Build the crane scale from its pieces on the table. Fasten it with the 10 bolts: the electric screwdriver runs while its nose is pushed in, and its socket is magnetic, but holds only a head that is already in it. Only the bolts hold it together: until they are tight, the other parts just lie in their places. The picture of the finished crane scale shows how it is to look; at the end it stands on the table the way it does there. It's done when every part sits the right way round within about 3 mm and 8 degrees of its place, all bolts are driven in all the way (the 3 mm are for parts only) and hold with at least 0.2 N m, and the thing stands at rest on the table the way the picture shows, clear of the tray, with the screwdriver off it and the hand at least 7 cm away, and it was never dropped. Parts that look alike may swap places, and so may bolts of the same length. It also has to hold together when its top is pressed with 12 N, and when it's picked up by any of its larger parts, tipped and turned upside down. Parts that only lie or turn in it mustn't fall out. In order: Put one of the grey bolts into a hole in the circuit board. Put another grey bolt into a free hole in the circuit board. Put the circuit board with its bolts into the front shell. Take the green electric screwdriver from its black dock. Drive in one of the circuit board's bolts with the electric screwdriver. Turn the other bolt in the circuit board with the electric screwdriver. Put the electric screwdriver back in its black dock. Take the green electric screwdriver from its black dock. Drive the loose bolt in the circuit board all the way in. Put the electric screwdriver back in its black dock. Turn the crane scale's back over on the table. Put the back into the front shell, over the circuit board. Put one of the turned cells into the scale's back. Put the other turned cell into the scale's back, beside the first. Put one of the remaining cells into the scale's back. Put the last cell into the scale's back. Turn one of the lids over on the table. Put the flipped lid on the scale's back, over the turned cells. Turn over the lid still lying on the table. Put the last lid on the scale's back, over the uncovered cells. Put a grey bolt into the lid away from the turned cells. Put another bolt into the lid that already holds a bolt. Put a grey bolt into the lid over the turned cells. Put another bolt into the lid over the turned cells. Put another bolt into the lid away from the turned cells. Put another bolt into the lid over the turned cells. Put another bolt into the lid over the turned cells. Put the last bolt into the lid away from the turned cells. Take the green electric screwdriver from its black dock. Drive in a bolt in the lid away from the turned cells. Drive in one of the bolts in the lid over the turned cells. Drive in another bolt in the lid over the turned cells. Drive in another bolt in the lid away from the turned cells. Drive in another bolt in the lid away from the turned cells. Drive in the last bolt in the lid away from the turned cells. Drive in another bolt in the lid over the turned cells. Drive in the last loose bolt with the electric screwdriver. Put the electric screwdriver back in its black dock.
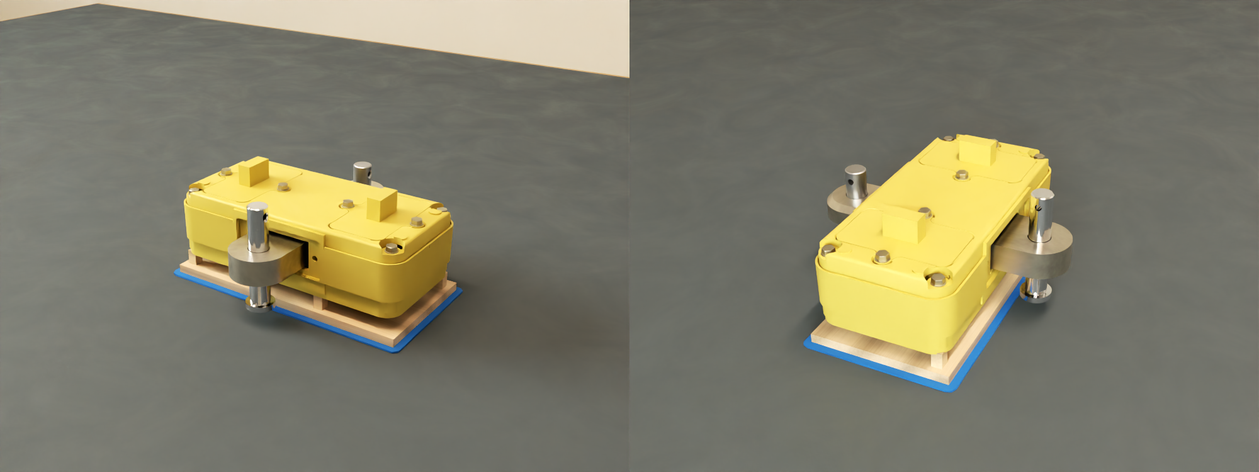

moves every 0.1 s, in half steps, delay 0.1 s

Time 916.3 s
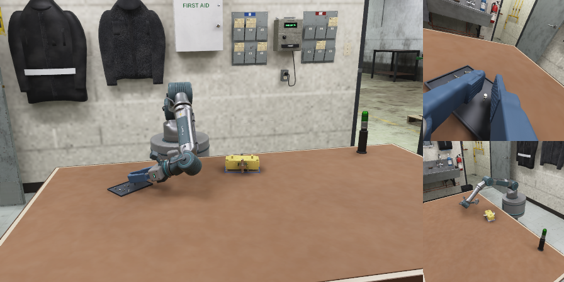C516 R416629569407529523524500597016e463556631

R498508502
R498508502
R498508502
R498508502
R498506500
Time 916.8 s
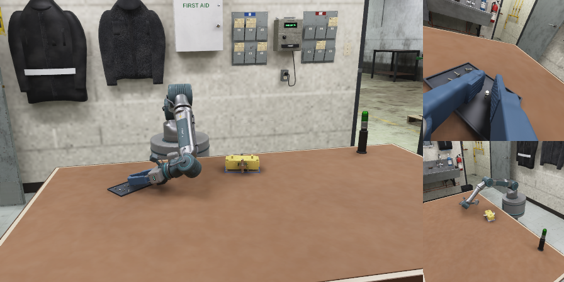C516 R416631568407529523524500597016e463558630

R498504500
R498502502
R498502504
R500498502
hold
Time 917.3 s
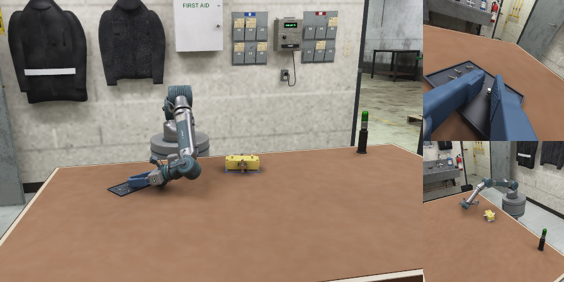C516 R415633568407529523524500597016e463559630

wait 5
R498496504
R498492504
R500490502
R500490502
R500492502
hold
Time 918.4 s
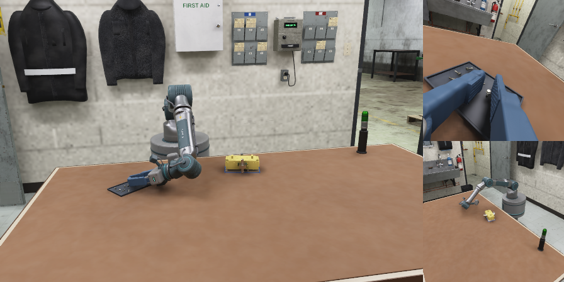C516 R416632568407529523524500597016e463559630

hold
R498498502500500500496
hold
hold
hold
R500498502500500500497
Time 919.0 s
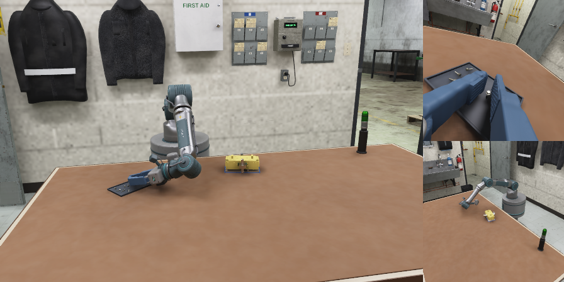C516 R415631568407529523524500597012e463559630

hold
hold
R500496502500500500492
hold
hold
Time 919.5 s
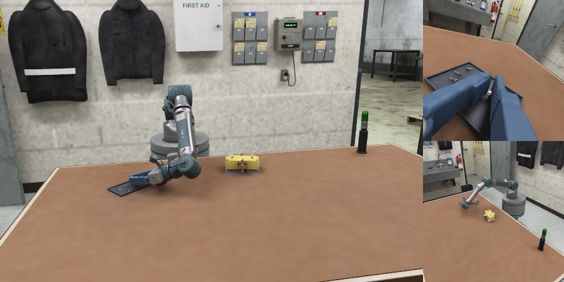C516 R416631568407528524524499597006e463559630

hold
hold
R498496504
R498492504
R498482502
R498474500
